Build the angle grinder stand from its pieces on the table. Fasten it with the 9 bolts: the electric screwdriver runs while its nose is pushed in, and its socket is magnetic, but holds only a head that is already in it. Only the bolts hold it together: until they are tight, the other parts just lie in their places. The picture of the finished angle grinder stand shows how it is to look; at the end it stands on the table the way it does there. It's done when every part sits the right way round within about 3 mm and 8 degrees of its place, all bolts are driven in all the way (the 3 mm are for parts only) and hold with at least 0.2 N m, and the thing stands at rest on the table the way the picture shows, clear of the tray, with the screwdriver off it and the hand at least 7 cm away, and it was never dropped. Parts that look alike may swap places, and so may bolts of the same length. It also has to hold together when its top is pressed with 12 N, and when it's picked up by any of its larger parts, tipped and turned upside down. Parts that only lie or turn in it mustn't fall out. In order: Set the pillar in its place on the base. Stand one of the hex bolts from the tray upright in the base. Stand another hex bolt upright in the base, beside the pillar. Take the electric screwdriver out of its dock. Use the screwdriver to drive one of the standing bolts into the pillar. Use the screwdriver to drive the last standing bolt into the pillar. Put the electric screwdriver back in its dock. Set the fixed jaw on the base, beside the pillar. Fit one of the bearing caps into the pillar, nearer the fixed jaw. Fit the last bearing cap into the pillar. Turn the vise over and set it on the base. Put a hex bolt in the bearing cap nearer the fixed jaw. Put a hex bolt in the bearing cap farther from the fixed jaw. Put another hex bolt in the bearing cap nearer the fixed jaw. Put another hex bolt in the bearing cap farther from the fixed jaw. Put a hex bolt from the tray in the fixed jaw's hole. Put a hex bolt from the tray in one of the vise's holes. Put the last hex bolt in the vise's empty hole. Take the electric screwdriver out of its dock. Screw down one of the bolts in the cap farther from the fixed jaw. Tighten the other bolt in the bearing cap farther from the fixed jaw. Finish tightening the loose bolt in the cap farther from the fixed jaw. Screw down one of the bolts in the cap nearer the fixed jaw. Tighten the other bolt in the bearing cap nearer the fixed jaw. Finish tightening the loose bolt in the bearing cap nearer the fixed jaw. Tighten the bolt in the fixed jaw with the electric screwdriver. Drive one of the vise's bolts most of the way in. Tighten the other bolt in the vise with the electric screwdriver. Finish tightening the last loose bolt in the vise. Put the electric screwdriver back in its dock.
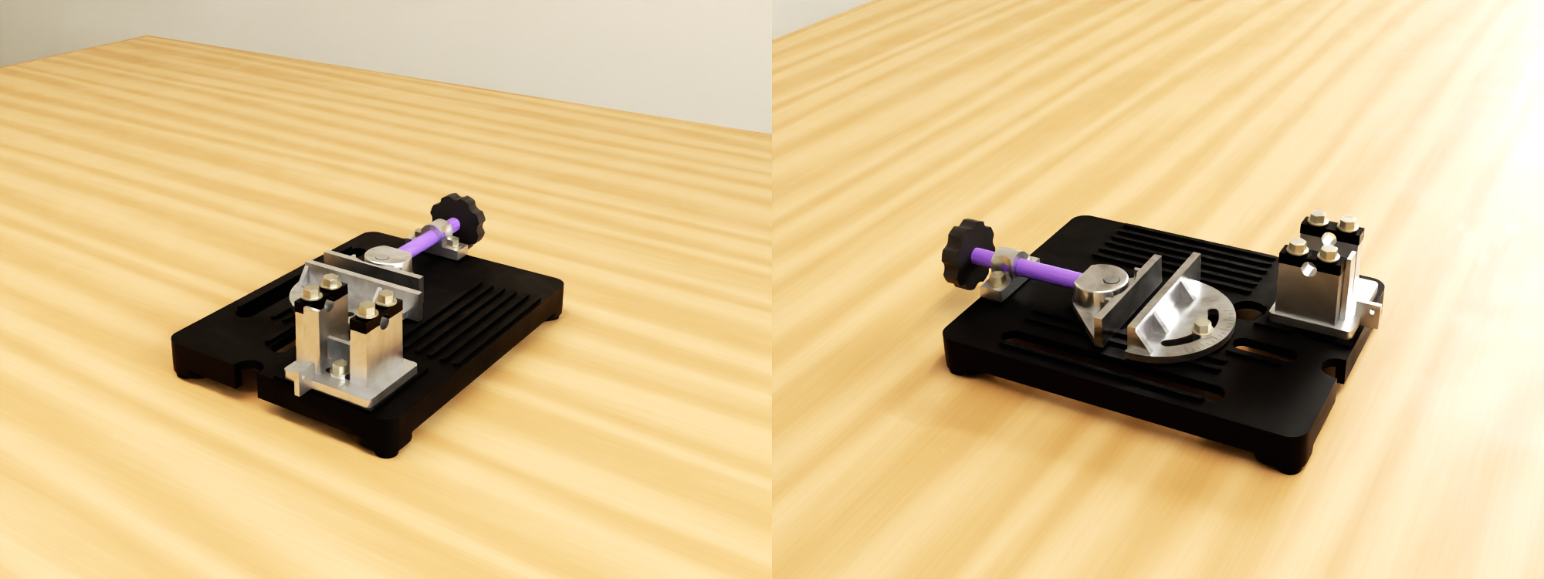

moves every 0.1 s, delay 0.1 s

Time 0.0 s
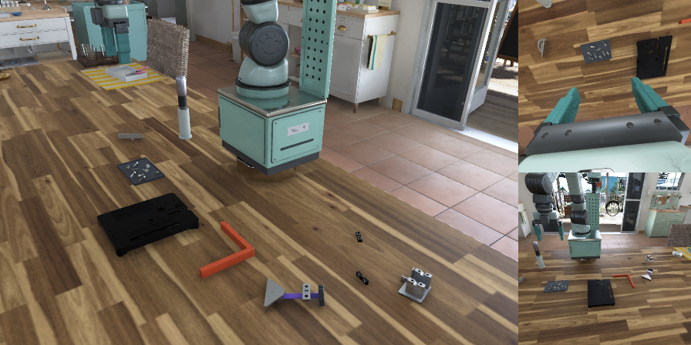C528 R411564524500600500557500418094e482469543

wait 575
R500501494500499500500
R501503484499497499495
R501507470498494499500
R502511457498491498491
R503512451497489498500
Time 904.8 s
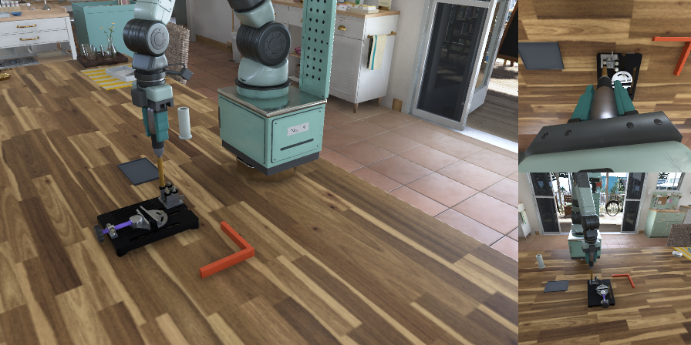C528 R440602485500600499571500429035e469477524

hold
hold
R500504501
hold
hold
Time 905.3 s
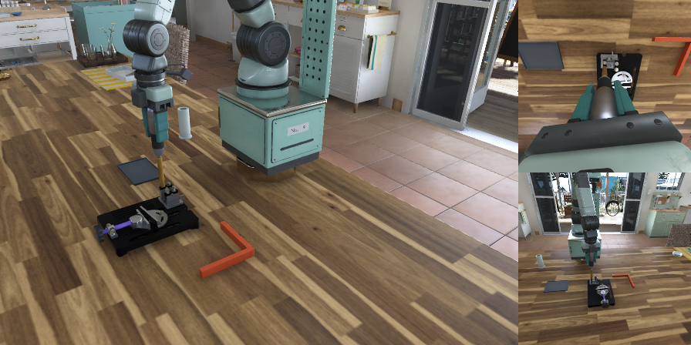C528 R440602485500600499571500429035e469477524

hold
hold
Re505501491
hold
R501503500
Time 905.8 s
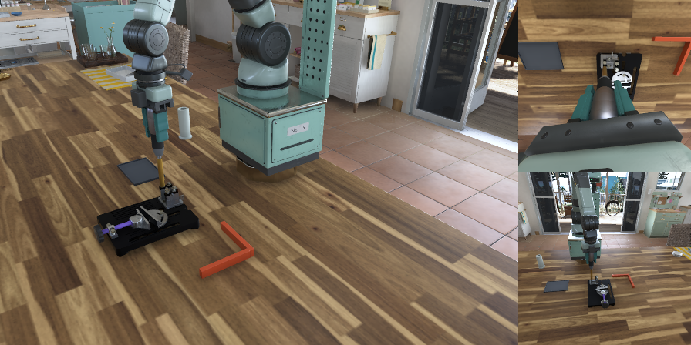C528 R440602485500600499571500429035e469477523

hold
hold
hold
hold
hold
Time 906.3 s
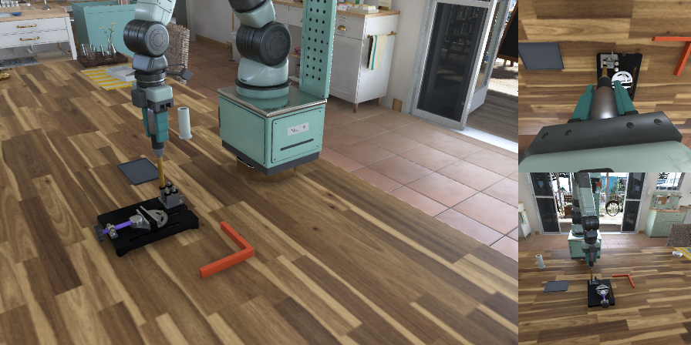C528 R440602485500600500571500429035e470477522

hold
hold
hold
hold
hold
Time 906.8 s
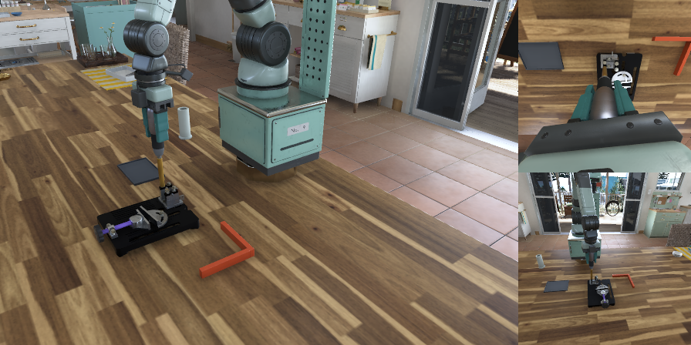C528 R440602485500600500571500429035e470477522

hold
hold
hold
hold
hold
hold
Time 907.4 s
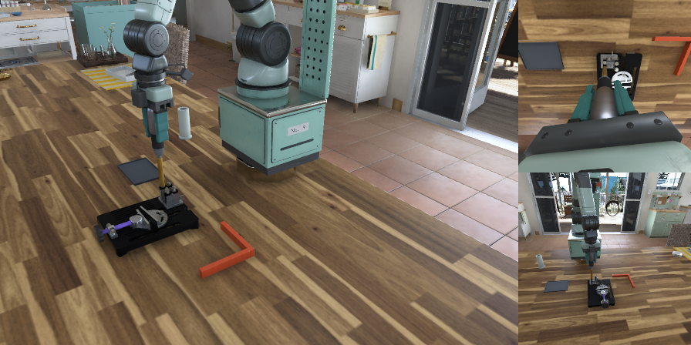C528 R440602485500600500571500429035e470477522

hold
hold
hold
hold
hold
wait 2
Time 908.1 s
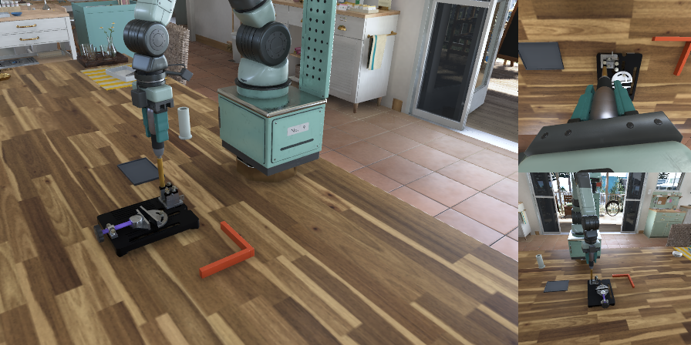C528 R440602485500600500571500429035e470477522

hold
hold
hold
hold
R501500501
R502493500
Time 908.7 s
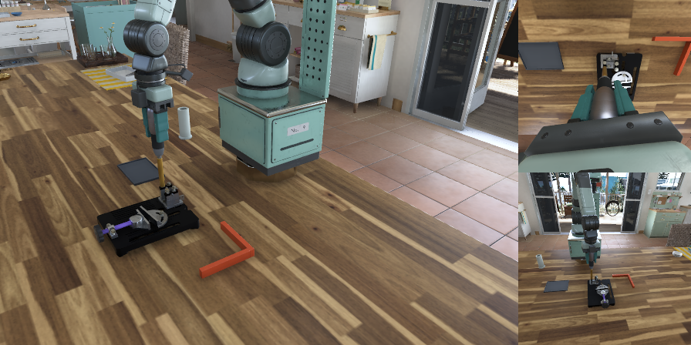C528 R440602485500600500571500429035e470477522

R503487499
R503484497
R503484492500498499500
R505490483500495500500
R506495477501494500500
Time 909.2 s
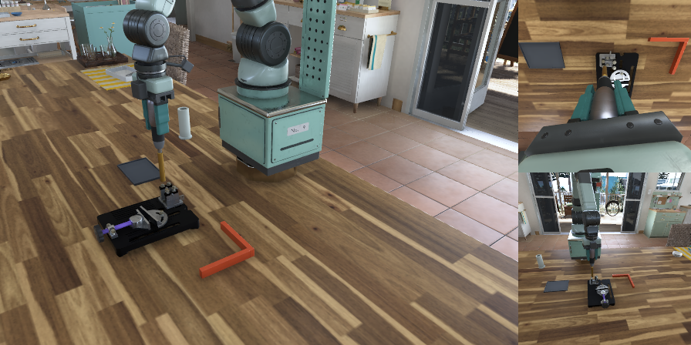C528 R442596483500600500572500431035e474475524

R506497479501494500500
R504498485500495500500
hold
R500499498
hold
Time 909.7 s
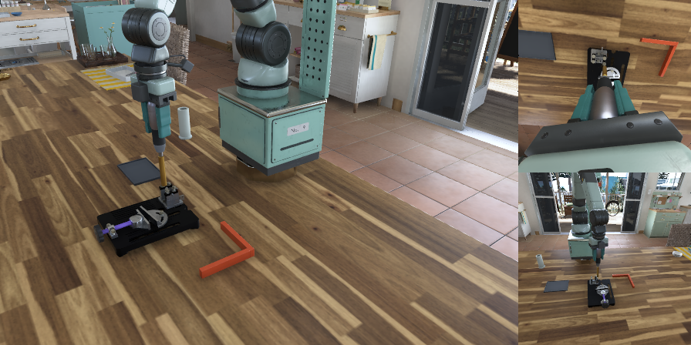C528 R443595475500600500577500437035e474476521

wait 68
R499500498502500498500
R498501495505500496500
R497502492508500495500
R496503491510500494500
R496504492509500495500
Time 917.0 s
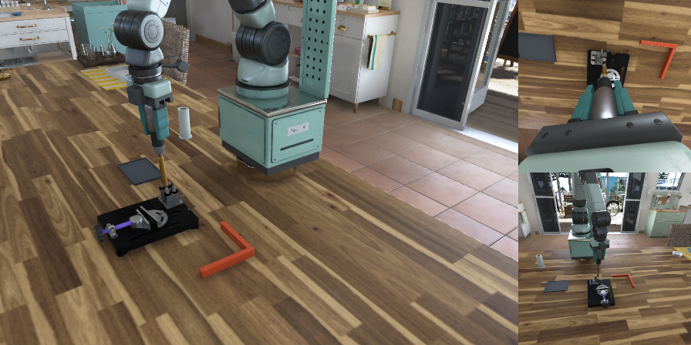C528 R443595473505600507577501437035e471478517

R497505495505500497500
R499504498502500499500
hold
hold
hold
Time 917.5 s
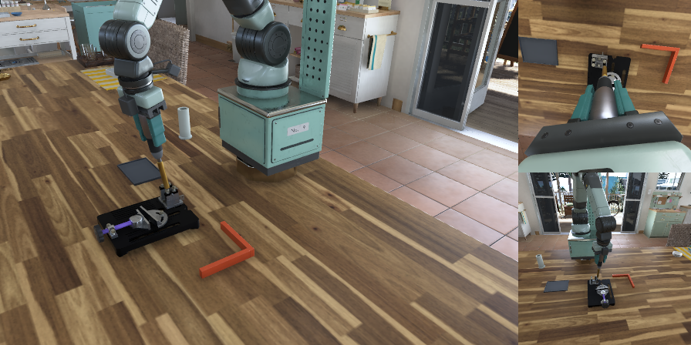C528 R442598471510598515577502437035e466483512

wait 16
R500500500
R500502500
R500505501
R500505501
R500504501
R501504501
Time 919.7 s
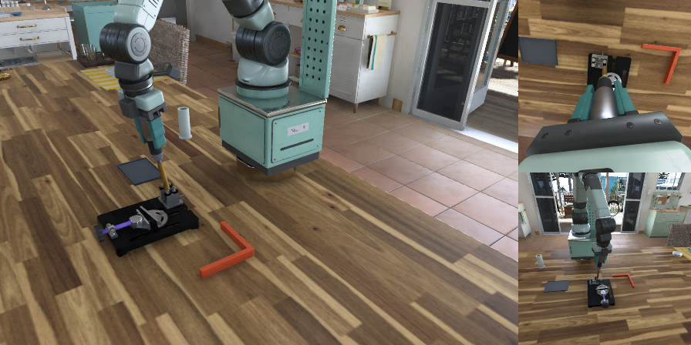C528 R441599471510598516577502437035e466483511

R501505501
hold
R502504502
hold
R502503501
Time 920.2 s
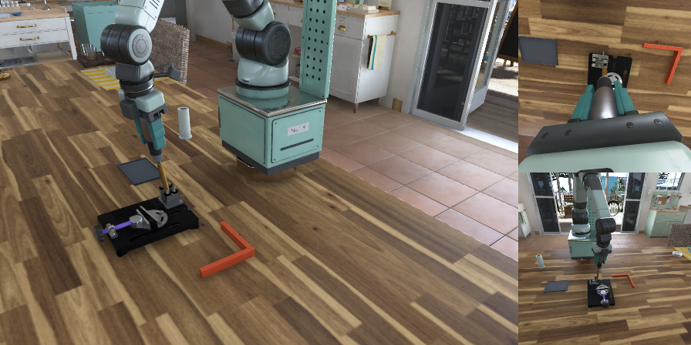C528 R442600471509598515577503437035e466484511

R503501503499500500500
R503499505497500501500
R504499507496500501500
R504499507496500502500
R504499506496500502500
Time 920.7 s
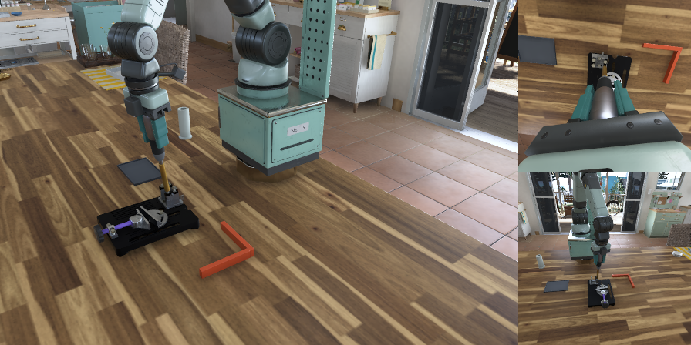C528 R443600474506599510577502437035e468481514

R503499505496500502500
R503500505496500501500
R504500505496501502500
R504500505496501502500
R503501505496500502500
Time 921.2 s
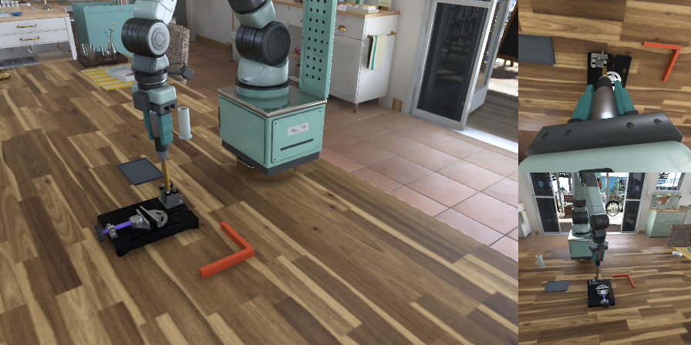C528 R445599476501600503577501436035e471478518

R502501504
R501501501499500500500
R500501500
hold
hold
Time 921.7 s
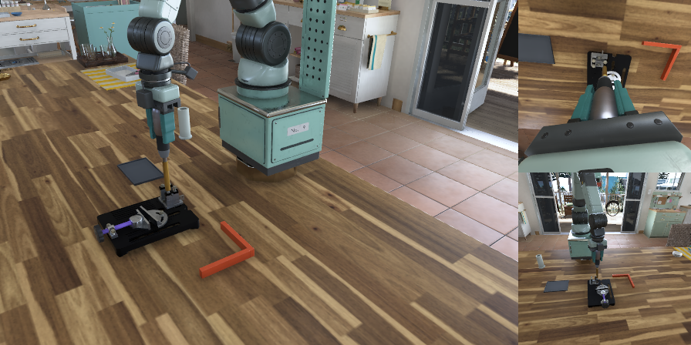C528 R445599477500600500577500436035e473477520

hold
hold
hold
hold
hold
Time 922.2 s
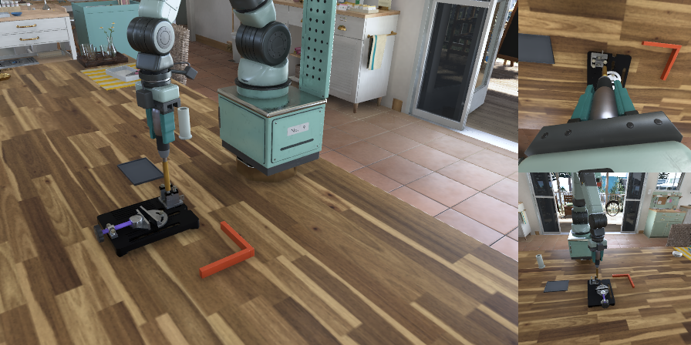C528 R445599477500600500577500436035e473477520

hold
hold
hold
hold
hold
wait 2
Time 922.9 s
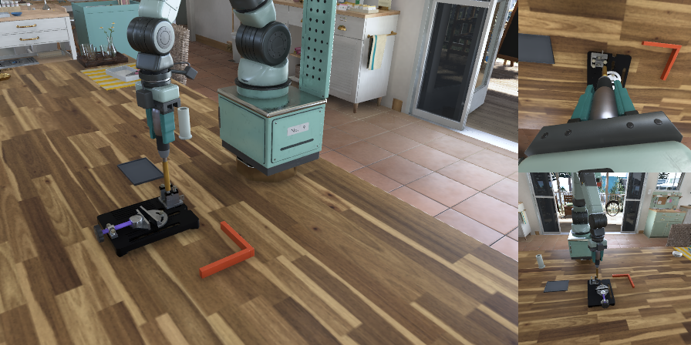C528 R445599477500600500577500436035e473477520

hold
hold
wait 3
R500502500
R500503500
R500503500
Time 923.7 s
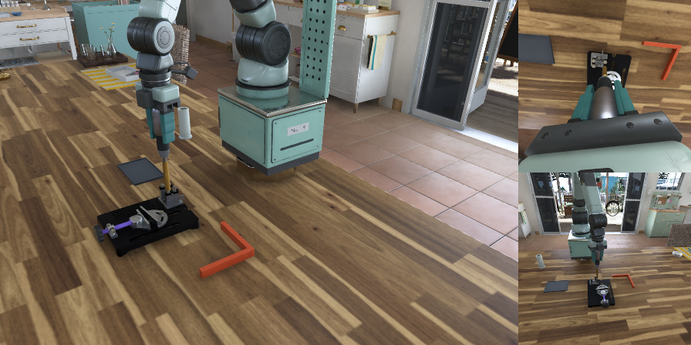C528 R445600477500600500577500436035e472477520

R500503500
R500503500
R500503500
R501504500
hold
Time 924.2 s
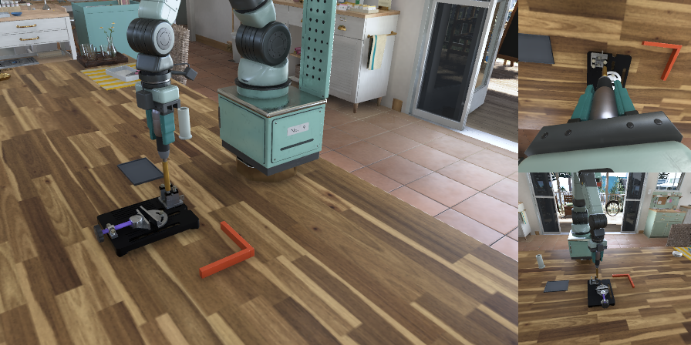C528 R445600477500600500577500436035e472477519

hold
hold
R500503500
R500504500
hold
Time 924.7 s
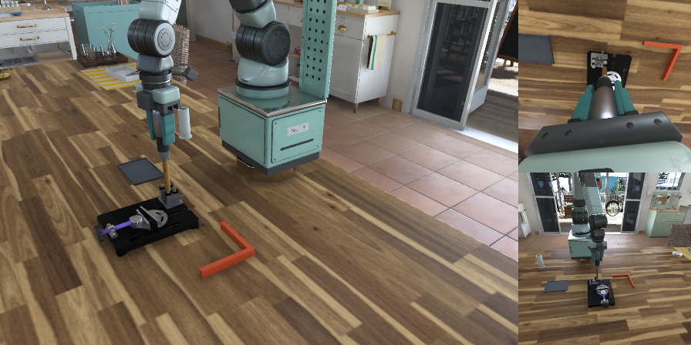C528 R445600477500600500577500436035e472477519

hold
hold
hold
hold
hold
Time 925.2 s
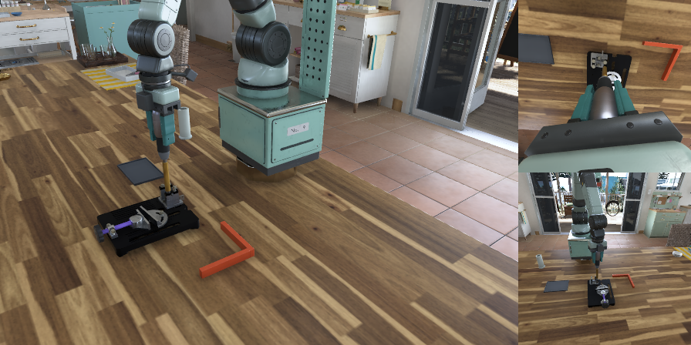C528 R445601477500600500577500436035e472477519

hold
hold
hold
R500498500
R500493500
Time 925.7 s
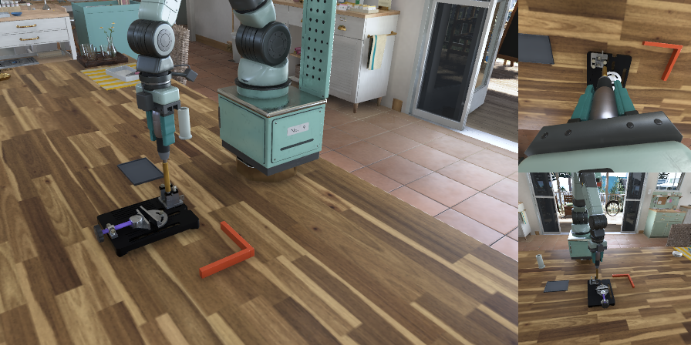C528 R445601477500600500577500436035e472477519

R501488500
R502484500
R503486500500499500500
R505492499
R504497499500499500500
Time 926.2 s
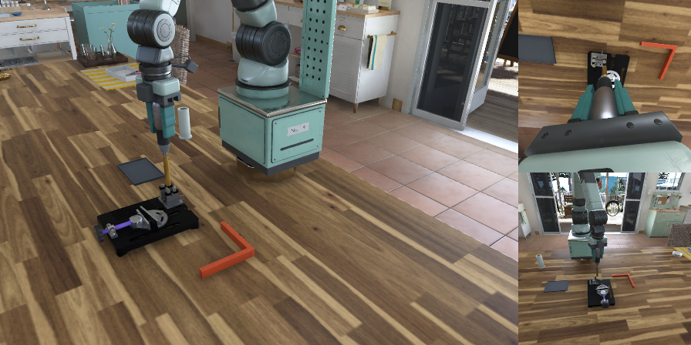C528 R446595477500600500577500437035e475475522

hold
hold
hold
hold
hold
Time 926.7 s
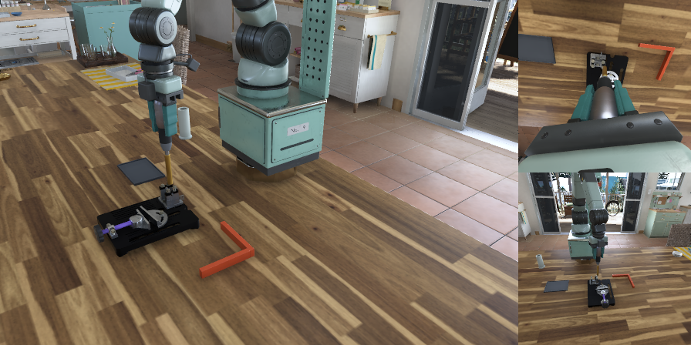C528 R447595477500600500578500437035e476475522

hold
hold
hold
hold
hold
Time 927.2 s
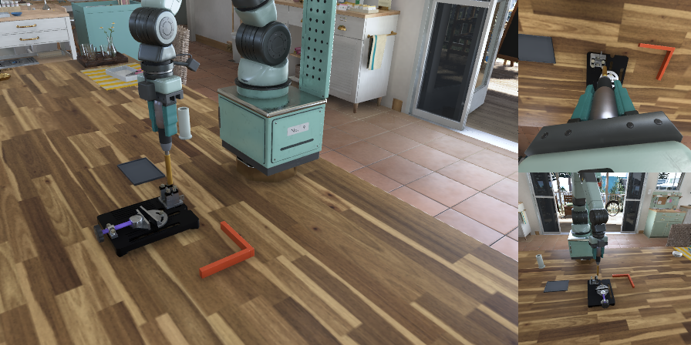C528 R447595477500600500578500437035e476475522

hold
hold
hold
hold
hold
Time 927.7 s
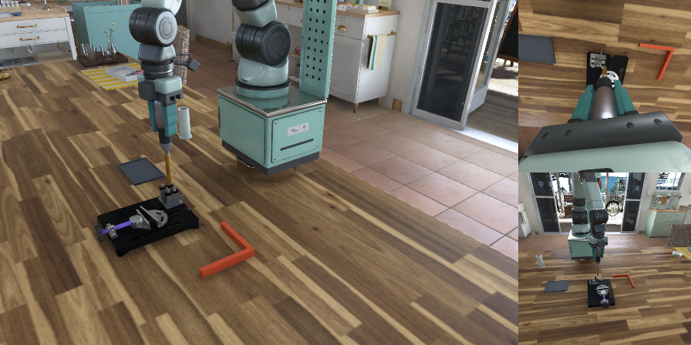C528 R447595477500600500578500437035e476475522

hold
hold
hold
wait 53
R503499504498500501500
R506500509496500503500
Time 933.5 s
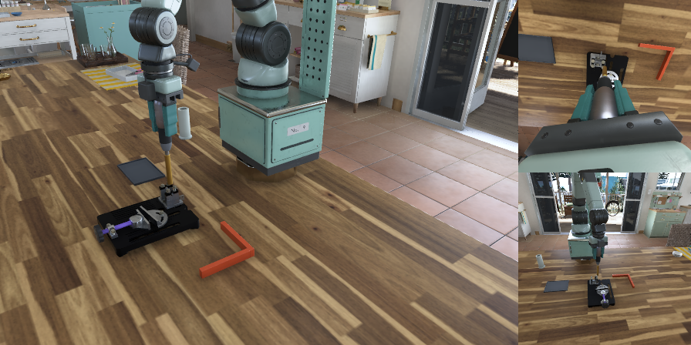C528 R447595478500600499578500437035e476474523

R509501513494500504500
R510502515493500504500
R509503513494500504500
R507504509496500503500
R504504505498500501500
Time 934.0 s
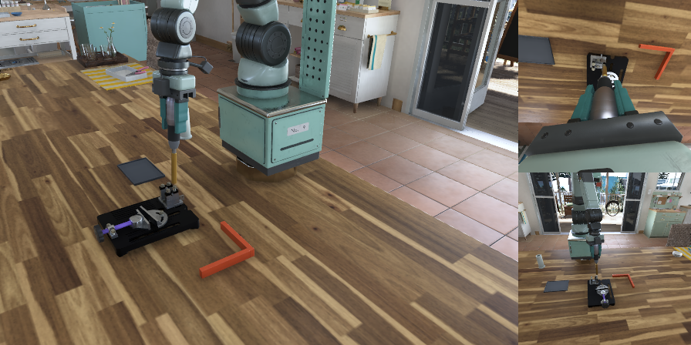C528 R452597484493599489578499437035e482471528

hold
hold
R500499500
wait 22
R500500500
R499503499
R499505498
